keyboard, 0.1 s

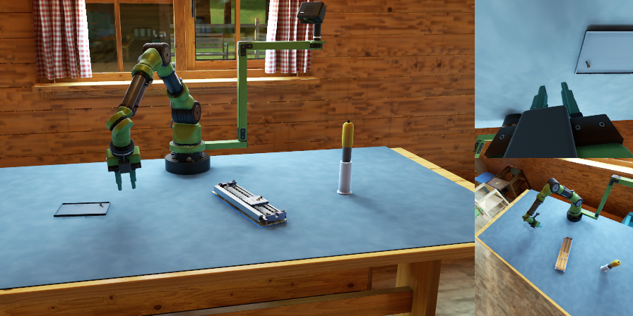R -337 504 1468, -5 93 37, -97 5 -26, 30. Camera 570, 0 28 96, 100 0 0

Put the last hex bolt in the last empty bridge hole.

> a13 f2 s2 k2 q4 l1
